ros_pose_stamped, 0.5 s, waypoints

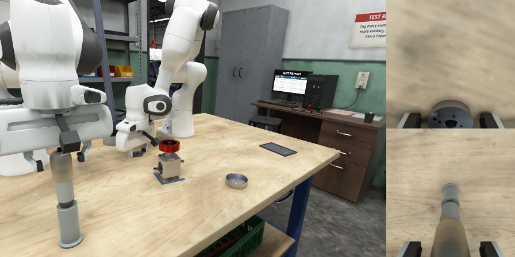R 535 -321 193, 0 0 -100, 0 -100 0, 62. L 197 20 14, 0 0 -100, 34 -94 0, 62. Camera 1004 -402 389, -71 64 -28, 66 75 5
right_pose: {position: {x: 0.5346, y: -0.3211, z: 0.1927}, orientation: {x: -1.000, y: 0.001, z: 0.000, w: 0.002}}
right_gripper: {position: 0.0622}
left_pose: {position: {x: 0.1970, y: 0.0200, z: 0.0139}, orientation: {x: 0.985, y: 0.170, z: -0.002, w: 0.001}}
left_gripper: {position: 0.0624}

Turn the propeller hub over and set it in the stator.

right_pose: {position: {x: 0.5346, y: -0.3210, z: 0.1962}, orientation: {x: -1.000, y: 0.001, z: 0.000, w: 0.002}}
left_pose: {position: {x: 0.1972, y: 0.0197, z: 0.0172}, orientation: {x: 0.985, y: 0.170, z: -0.002, w: 0.001}}
left_gripper: {position: 0.0336}
